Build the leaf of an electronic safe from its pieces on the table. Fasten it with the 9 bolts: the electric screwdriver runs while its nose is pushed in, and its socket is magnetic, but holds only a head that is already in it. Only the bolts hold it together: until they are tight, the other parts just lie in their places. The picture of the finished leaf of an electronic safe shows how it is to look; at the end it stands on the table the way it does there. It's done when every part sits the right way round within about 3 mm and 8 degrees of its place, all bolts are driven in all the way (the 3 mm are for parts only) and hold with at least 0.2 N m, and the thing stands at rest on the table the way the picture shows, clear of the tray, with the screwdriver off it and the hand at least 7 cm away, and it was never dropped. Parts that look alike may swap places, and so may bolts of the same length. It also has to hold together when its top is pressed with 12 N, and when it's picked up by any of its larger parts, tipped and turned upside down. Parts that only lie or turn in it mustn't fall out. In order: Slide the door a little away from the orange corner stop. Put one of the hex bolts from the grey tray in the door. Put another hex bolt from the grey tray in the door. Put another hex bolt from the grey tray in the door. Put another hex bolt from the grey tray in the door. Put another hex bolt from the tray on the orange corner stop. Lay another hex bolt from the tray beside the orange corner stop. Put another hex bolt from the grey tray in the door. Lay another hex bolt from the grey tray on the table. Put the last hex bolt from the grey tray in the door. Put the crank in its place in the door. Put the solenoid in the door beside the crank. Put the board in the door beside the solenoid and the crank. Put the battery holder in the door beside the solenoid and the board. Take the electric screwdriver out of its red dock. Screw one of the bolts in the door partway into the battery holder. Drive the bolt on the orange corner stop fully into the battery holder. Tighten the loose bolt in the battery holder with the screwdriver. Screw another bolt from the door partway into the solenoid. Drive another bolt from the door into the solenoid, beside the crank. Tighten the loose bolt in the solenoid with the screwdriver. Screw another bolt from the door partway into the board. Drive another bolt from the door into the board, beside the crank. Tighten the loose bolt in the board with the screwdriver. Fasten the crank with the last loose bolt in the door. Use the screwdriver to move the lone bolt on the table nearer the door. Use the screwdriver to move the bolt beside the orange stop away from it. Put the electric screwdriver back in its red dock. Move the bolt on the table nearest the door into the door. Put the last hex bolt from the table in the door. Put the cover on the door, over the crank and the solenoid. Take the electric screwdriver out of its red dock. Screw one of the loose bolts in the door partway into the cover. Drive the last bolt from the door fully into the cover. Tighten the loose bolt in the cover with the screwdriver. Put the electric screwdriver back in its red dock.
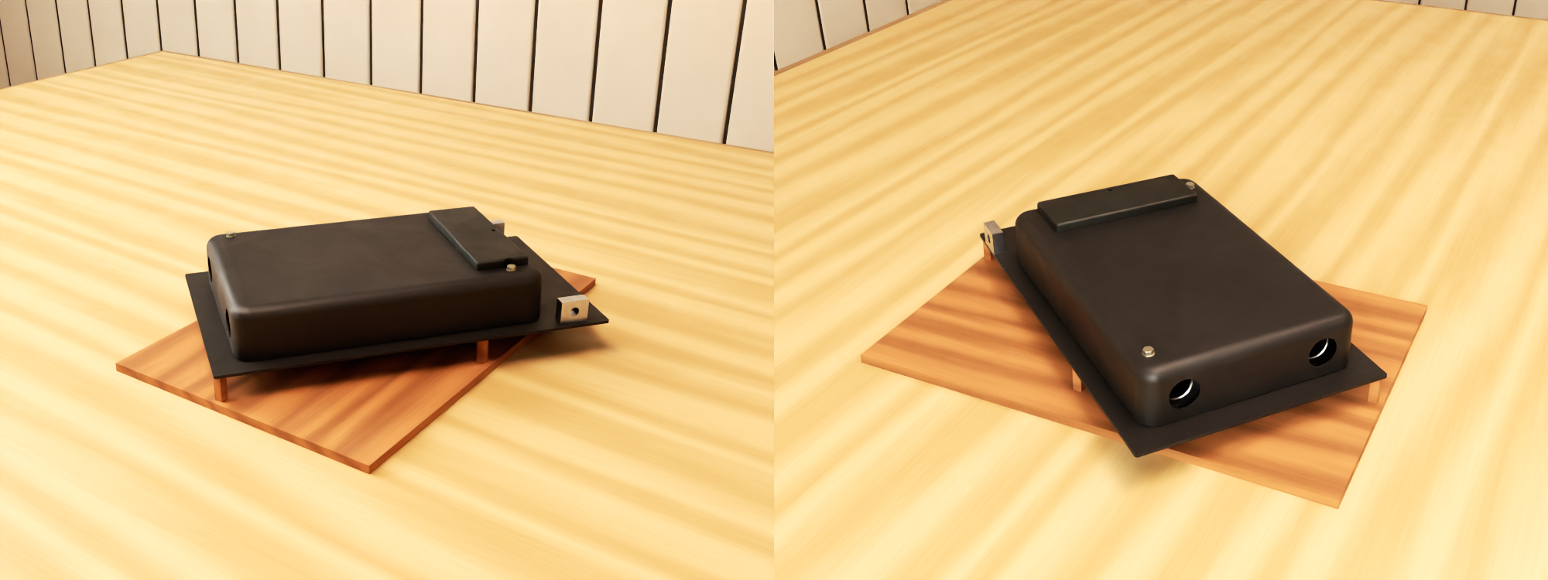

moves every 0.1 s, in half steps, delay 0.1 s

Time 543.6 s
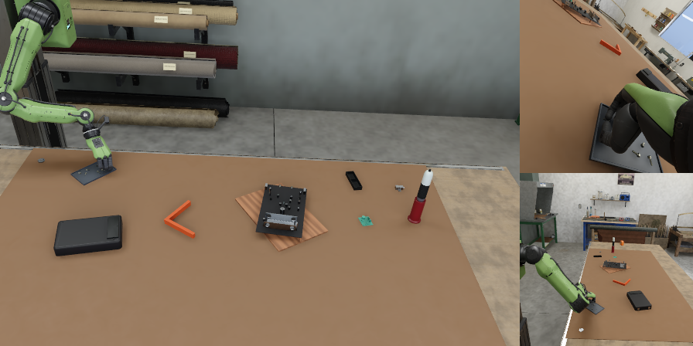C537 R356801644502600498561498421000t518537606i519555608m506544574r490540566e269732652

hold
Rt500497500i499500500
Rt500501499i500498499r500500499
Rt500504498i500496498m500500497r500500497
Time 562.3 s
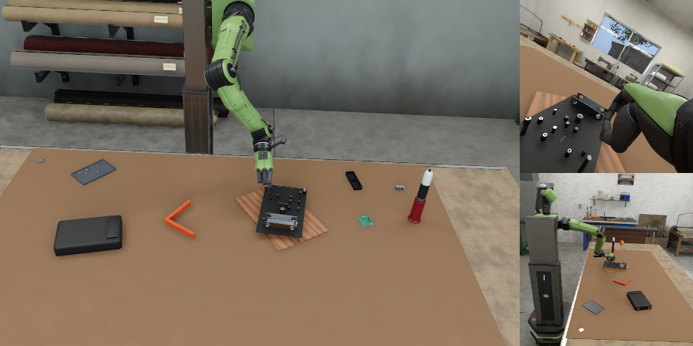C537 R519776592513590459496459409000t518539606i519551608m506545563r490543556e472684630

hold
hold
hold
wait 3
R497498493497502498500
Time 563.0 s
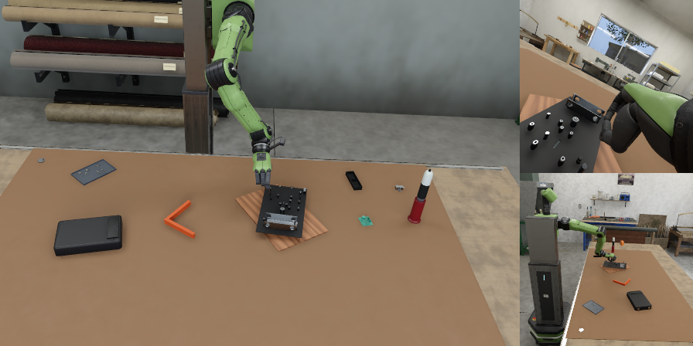C537 R518776590513590457495458410000t518539606i519551608m506545563r490543556e473684629

R486492477493508496500
R479488462490510494500
R474484454489512491500
R474484450487510490500
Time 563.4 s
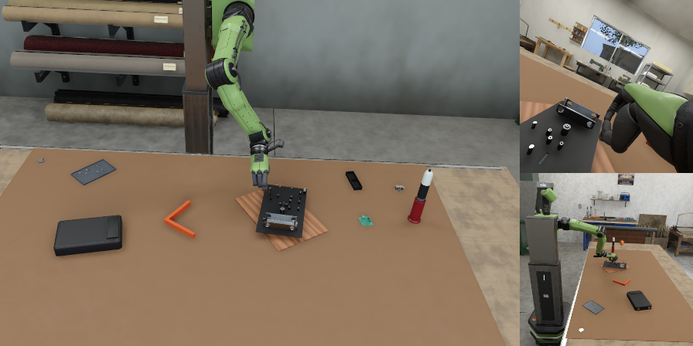C537 R514774583514586451487453413000t518539606i519551608m506545563r490543556e473683629

R474486447488510488500
R477494449495508490500
R486508454504504489500
R493518461512500488500
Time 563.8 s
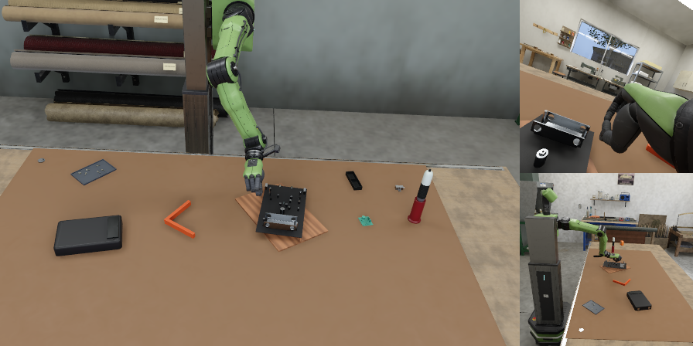C537 R510773572518584448479452415000t518539606i519551608m506545563r490543556e474682629

R499520471516498489500
R503522483517496491500
R506522490519494492500
R507524492519494492500
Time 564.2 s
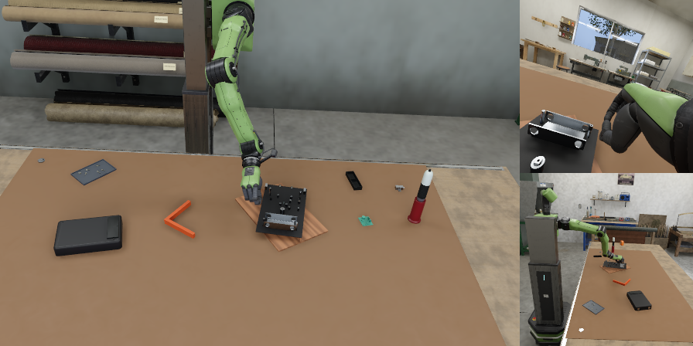C537 R510777568524587457478462410000t518539606i519551608m506545563r490543556e473682629

R507524497520494494500
R504522500519494495500
R505520499519492495500
R505514499515494495500
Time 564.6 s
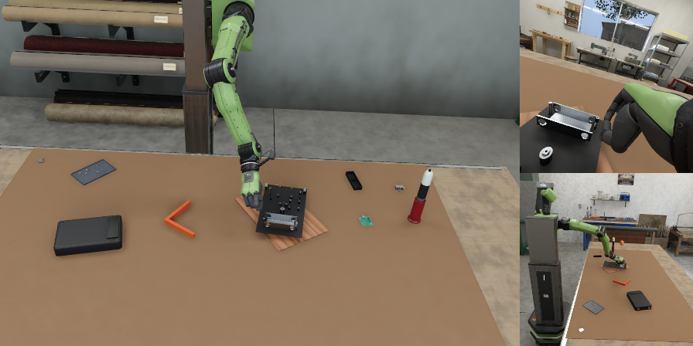C537 R512782568531591473482478404000t518539606i519551608m506545563r490543556e472683630

hold
R502502501
R501500503500500500500
hold
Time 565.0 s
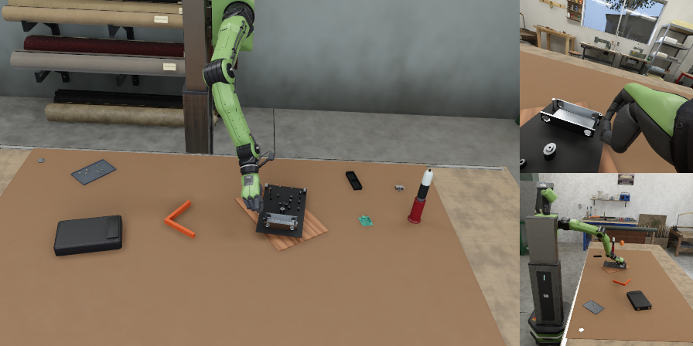C537 R513783568532592476482481403000t518539606i519551608m506545563r490543556e471684630

hold
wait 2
R501502498503498499500
R501506498508496498500
R501510498512496496500
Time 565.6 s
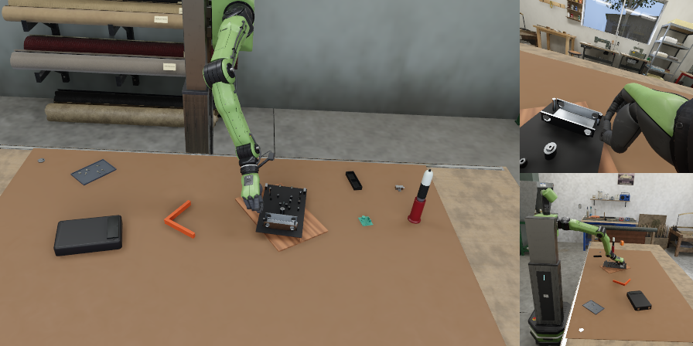C537 R513784568533592478483483403000t518539606i519551608m506545563r490543556e471684630

R501510498515496495500
R502510501515494495500
R503508502514494497500
R503506502509496496500
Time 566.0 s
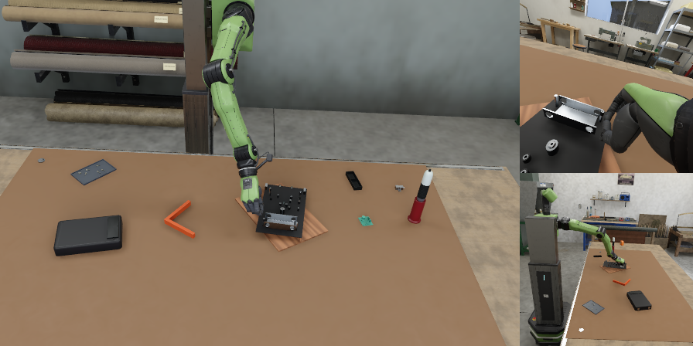C537 R513785568536592487486492401000t518539606i519551608m506545563r490543556e471684630

hold
hold
R499500502
hold
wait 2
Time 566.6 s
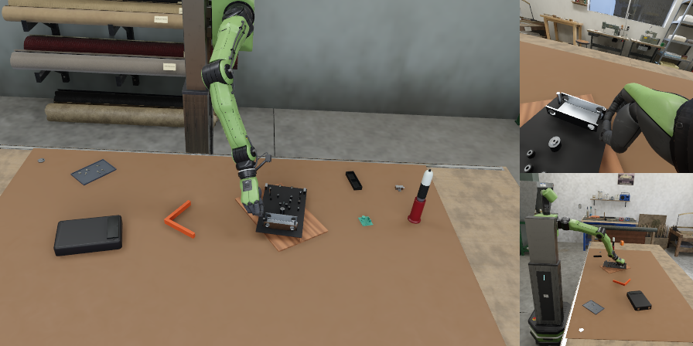C537 R513786569538592491487496401000t518539606i519551608m506545563r490543556e470685630

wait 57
R497504501501500498500
R492512502
R488518504502502497500
R491520507
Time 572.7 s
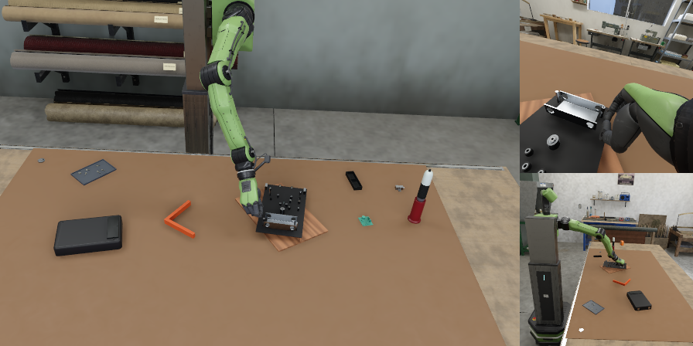C537 R512788569538592492487497401000t518539606i519551608m506545563r490543556e468687631

R496520507502500497500
R497518505
R496516502
R499514502
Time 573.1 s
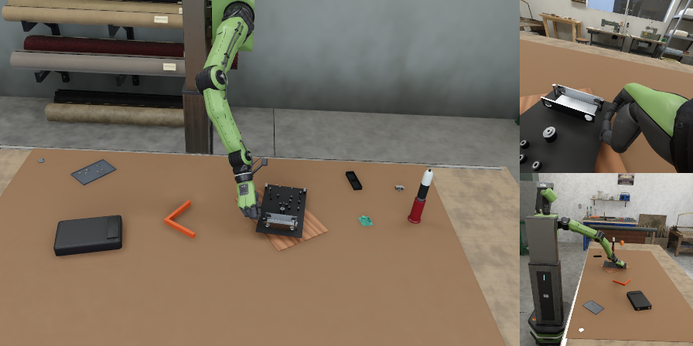C537 R511792570540591493487498401000t518539606i519551608m506545563r490543556e464694633

R502510501498500499500
R500508500
hold
R502502501
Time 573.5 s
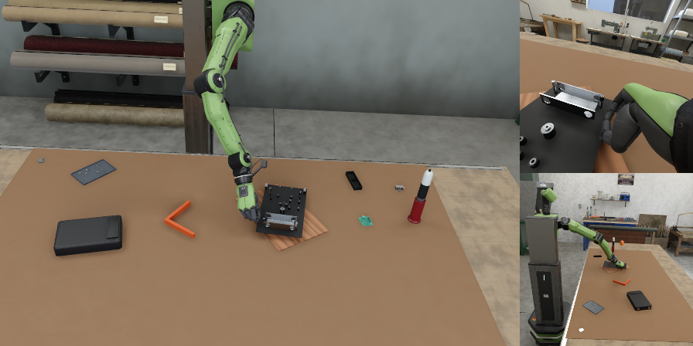C537 R511794570541591492487498401000t518539606i519551608m506545563r490543556e463696635

hold
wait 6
R500500500
R500502500
hold
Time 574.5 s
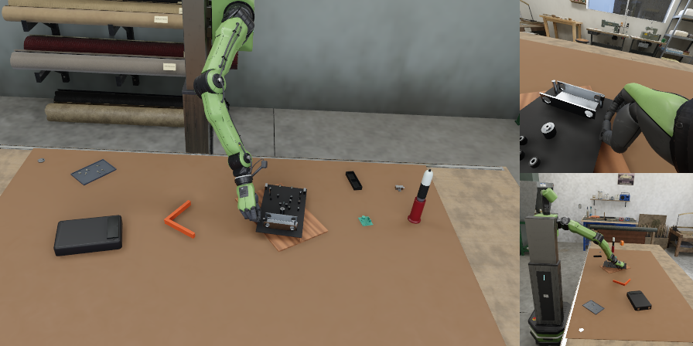C537 R511794570541591492487498401000t518539606i519551608m506545563r490543556e462697635

R500502500
hold
R500502500
Ri501494496
hold
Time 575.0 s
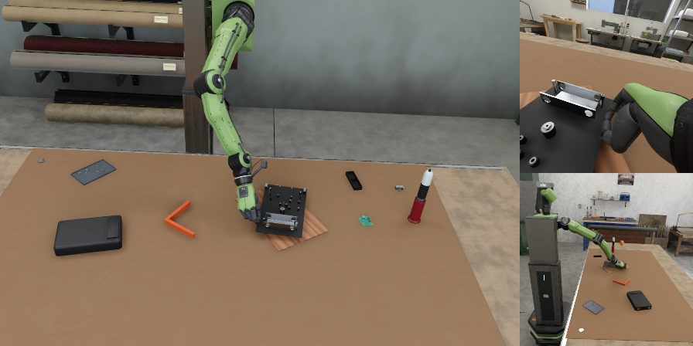C537 R511795570541591492487497401000t518539606i519551608m506545563r490543556e462698635

R500502500
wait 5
R500500500
hold
R503500499
R505498499500498500500
R507500500
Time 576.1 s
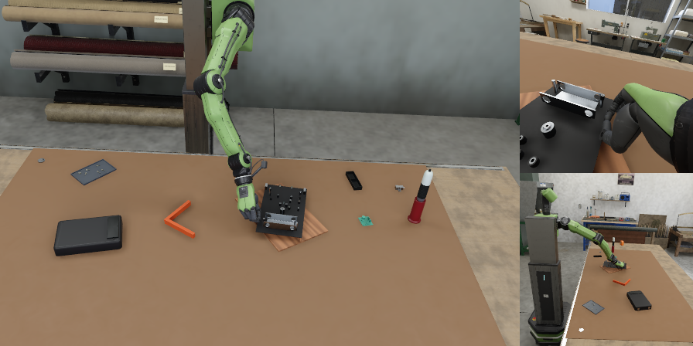C537 R511795570541591492487497401000t518539606i519551608m506545563r490543556e462698635

R508500498498500499500
R505502499
Rt500506497
R504502500
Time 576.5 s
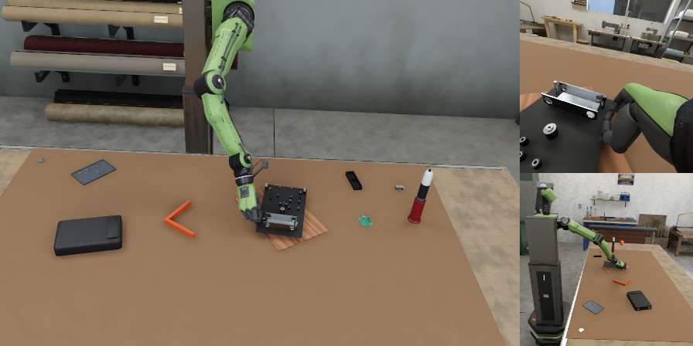C537 R512794570541591492487497401000t517538606i519551608m506545563r490543556e463698635

hold
hold
hold
hold
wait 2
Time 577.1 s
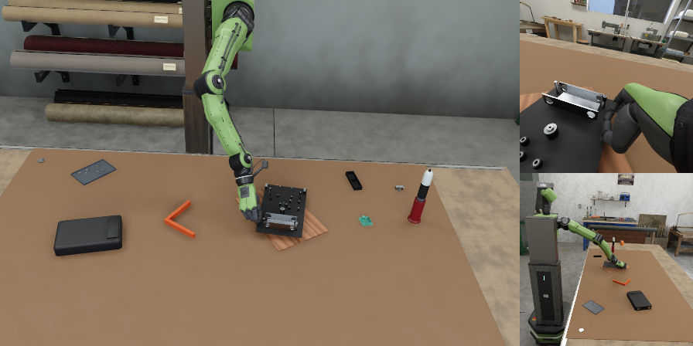C537 R513794570541591492487497401000t517539606i519551608m506545563r490543556e463699635

Rt501503499i501497498
Rt501500500i500499500
Rt500498500i500501500
Rt500497500i500502500
Ri500502500
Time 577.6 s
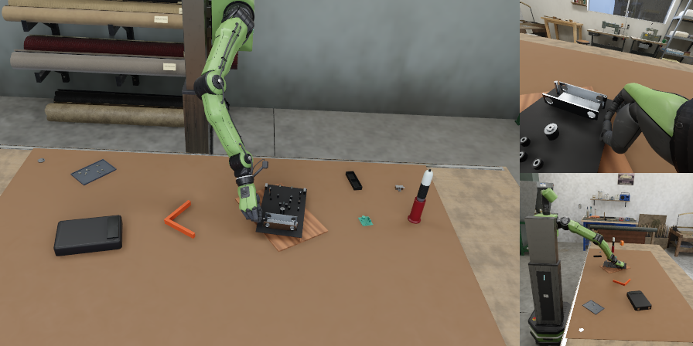C537 R513795570541591492487497401000t517538605i519552608m506545563r490543556e463699635

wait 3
R500500500t499498501
hold
Rt500492503i499507500m500499503r500499503
Rt500491503m500499506r500498506
